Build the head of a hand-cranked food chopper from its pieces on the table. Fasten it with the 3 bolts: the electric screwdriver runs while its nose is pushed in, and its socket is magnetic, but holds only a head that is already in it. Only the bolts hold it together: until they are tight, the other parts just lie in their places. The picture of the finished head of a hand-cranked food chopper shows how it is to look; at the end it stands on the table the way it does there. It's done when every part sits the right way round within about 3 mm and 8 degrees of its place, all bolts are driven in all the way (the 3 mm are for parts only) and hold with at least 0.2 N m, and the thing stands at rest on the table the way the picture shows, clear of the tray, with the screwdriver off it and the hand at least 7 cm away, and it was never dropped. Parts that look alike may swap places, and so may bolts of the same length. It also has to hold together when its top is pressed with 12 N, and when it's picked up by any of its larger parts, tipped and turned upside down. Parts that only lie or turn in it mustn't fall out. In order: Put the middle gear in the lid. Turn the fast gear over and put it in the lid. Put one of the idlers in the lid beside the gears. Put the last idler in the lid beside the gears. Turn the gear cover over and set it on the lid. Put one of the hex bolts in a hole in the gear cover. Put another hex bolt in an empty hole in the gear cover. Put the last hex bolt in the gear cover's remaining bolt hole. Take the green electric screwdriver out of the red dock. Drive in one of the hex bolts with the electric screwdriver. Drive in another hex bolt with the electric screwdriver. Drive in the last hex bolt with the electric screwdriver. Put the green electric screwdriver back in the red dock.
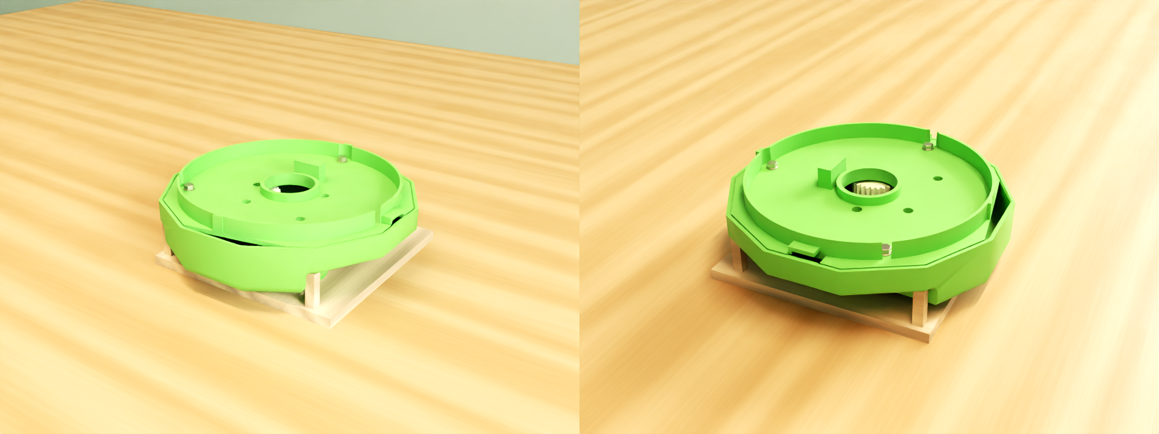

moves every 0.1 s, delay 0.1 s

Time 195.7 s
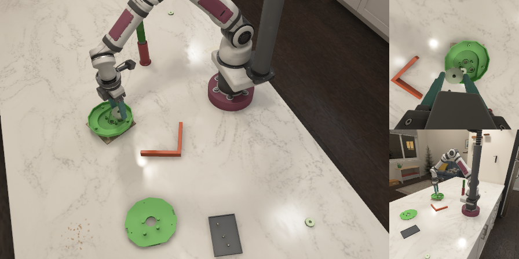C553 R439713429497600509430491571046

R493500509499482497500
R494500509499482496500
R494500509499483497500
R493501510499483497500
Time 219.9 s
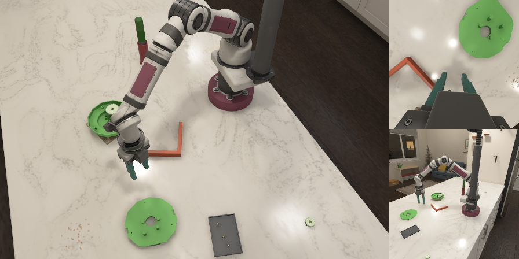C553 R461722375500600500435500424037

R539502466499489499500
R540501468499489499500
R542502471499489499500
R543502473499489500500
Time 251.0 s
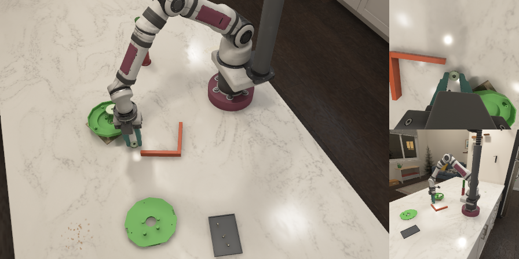C553 R450735411501600500400501499026

R499503501
R500502500
R500501500
R500501500
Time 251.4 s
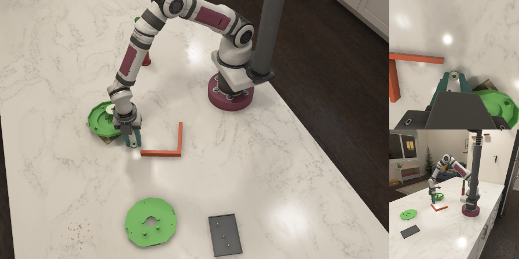C553 R450736412500600500400500501026

R500501500500500500515
R500500500500500500511
hold
hold
hold
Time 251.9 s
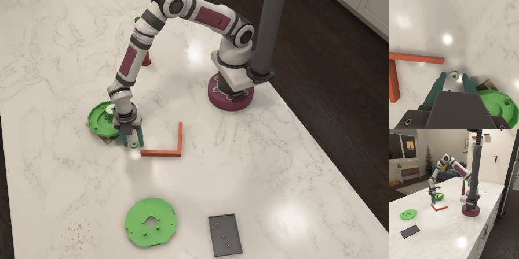C553 R450736412500600500400500501038

hold
R500500500500498500500
R500500500500487500500
R500500500500475500500
R500500500500469500500
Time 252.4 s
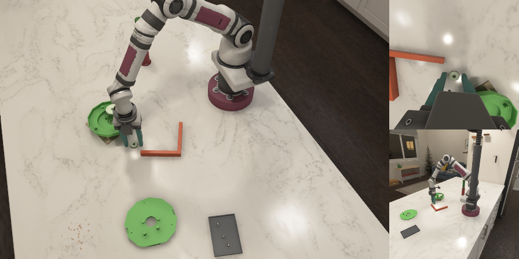C553 R450736412500600500400500493037

R500499500500468500500
R500499500500468500500
R500499500500471500500
R500500500500482500500
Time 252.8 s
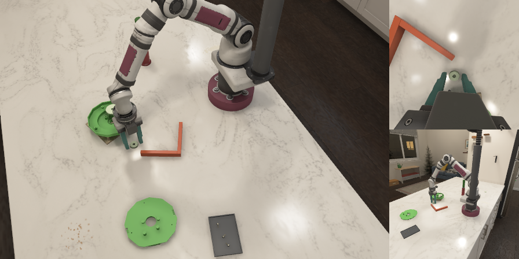C553 R449736412501600500415501448037

hold
hold
hold
hold
hold
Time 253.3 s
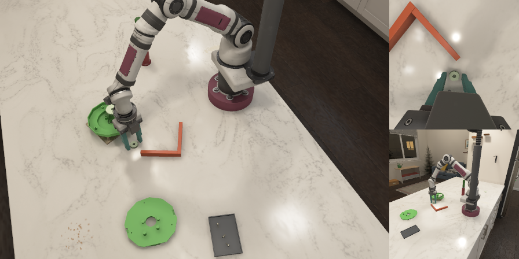C553 R449736412501600500424501435037

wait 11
R501500499
R502501497
R502501497499500500463
hold
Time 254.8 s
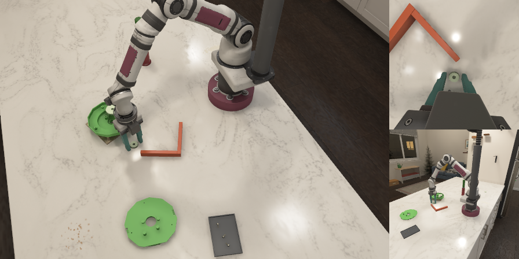C553 R450736411501600500424501435037

hold
hold
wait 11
R500495500
R500487500
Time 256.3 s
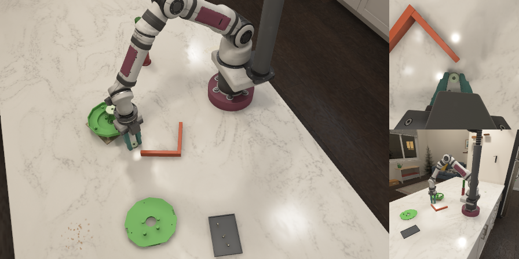C553 R450736411501600500424500435026

R498481501500503500500
R494478504501508500500
R491479506501513500500
R489485507500516500500
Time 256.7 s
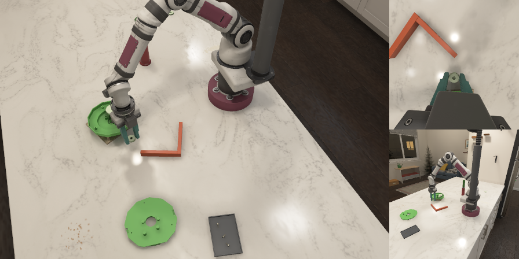C553 R448727412500600500419500441026

R488490508500517500500
R488492508500517500500
R488492508500517500500
R488493508500517500500
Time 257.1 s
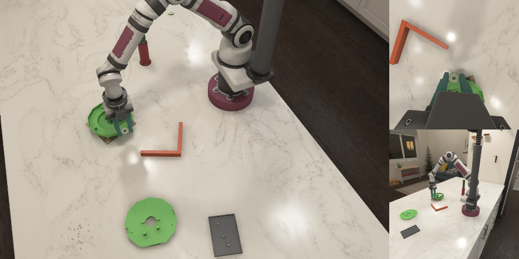C553 R443723415500600499407500464026

R488494508500518500500
R489494509501518501500
R489495509501517501500
R488495509500517500500
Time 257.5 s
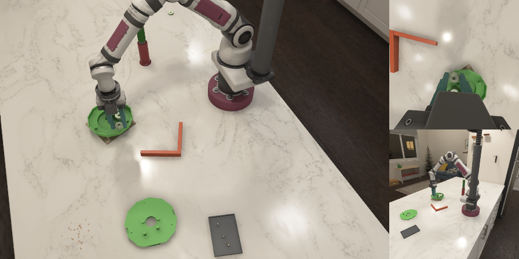C553 R438720419500600500400500491026

R489496510500517500500
R489497510500517500500
R489498510500517500500
R489498510500518500500
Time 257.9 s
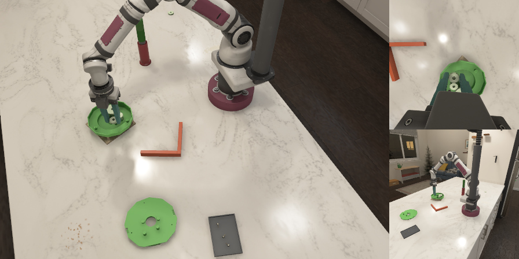C553 R434718424500600500401500517026

R490499510500517500500
R489499511500517501500
R489500511500517501500
R489501511500517500500
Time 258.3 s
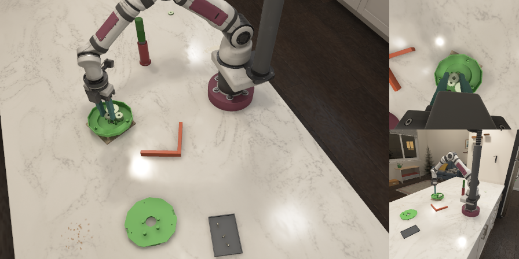C553 R429718428499600499409500542026

R490501511500518500500
R490502511500518500500
R490505511500517500500
R491510511500516500500
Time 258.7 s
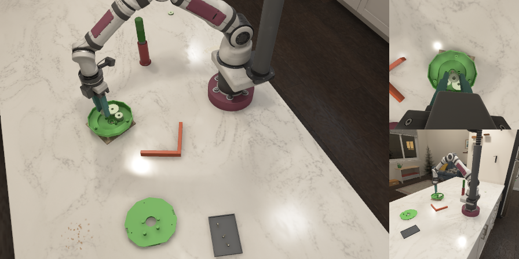C553 R424718433500600499424500565026

R493513509500512501500
R496515504
R499513501
R500506500
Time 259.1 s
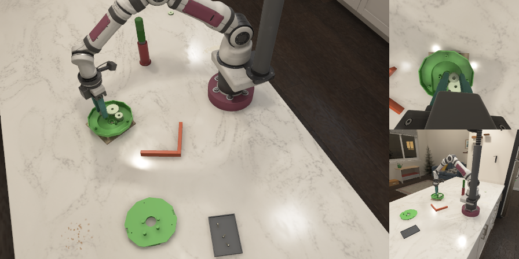C553 R422724436499600499434500575026

hold
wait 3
R500500500500501500500
hold
hold
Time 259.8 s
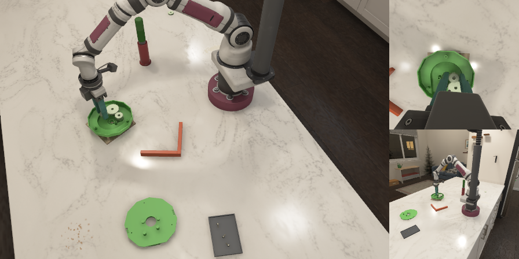C553 R422725436499600499434500575026

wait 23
R500502500500503499500
R500505500499508498500
R500506500499508499500
R500505500
